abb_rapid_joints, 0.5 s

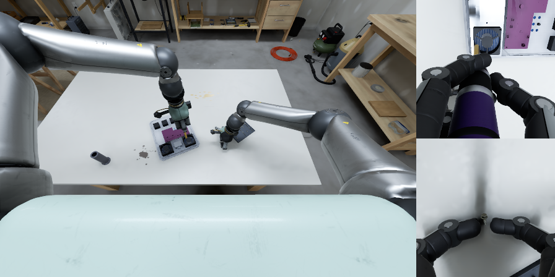R joints 63 27 -95 80 -57 -14 131, 524 -82 2, 4 21 -98, 99 9 6, 9, tips 0 -14 129, 23 100 132, 0 12 130, -23 103 129. L joints 104 27 -114 106 -69 4 8, 510 120 217, 5 0 -100, 94 34 5, 25, tips 0 11 144, 23 -3 147, 0 -31 146, -23 7 141. Torso joints 806. Base. Head 0 60. Camera 123 0 755, 49 0 -87, 0 -100 0
T_ROB_R: MoveAbsJ [63.1,26.8,-94.9,79.8,-56.6,-14.4,131.1], vmax, fine, tool0;
T_ROB_R: g_MoveTo 8.7;
T_ROB_R: Set_thumb [0.0,-14.1,129.0];
T_ROB_R: Set_index [23.0,99.8,131.7];
T_ROB_R: Set_middle [0.0,12.2,130.3];
T_ROB_R: Set_ring [-23.0,102.6,129.3];
T_ROB_L: MoveAbsJ [103.6,26.7,-114.3,106.1,-68.7,3.5,7.9], vmax, fine, tool0;
T_ROB_L: g_MoveTo 24.5;
T_ROB_L: Set_thumb [0.0,11.1,144.1];
T_ROB_L: Set_index [23.0,-3.3,146.7];
T_ROB_L: Set_middle [0.0,-31.1,145.9];
T_ROB_L: Set_ring [-23.0,6.9,140.6];
Set_torso [805.6];
Set_base [0.0,0.0,0.0];
Set_head [-0.1,60.1];

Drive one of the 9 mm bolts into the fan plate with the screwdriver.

T_ROB_R: MoveAbsJ [62.7,26.6,-95.0,79.2,-56.1,-14.5,130.8], vmax, fine, tool0;
T_ROB_R: g_MoveTo 1.6;
T_ROB_R: Set_thumb [0.0,-10.2,128.6];
T_ROB_R: Set_index [23.0,103.5,128.0];
T_ROB_R: Set_middle [0.0,7.2,130.3];
T_ROB_R: Set_ring [-23.0,102.9,129.1];
T_ROB_L: MoveAbsJ [103.6,26.6,-114.3,105.8,-68.8,3.8,7.7], vmax, fine, tool0;
T_ROB_L: g_MoveTo 9.8;
T_ROB_L: Set_thumb [0.0,-8.6,133.9];
T_ROB_L: Set_index [23.0,-1.7,145.9];
T_ROB_L: Set_middle [0.0,-3.3,136.0];
T_ROB_L: Set_ring [-23.0,7.3,140.5];
Set_base [0.0,-0.1,0.0];
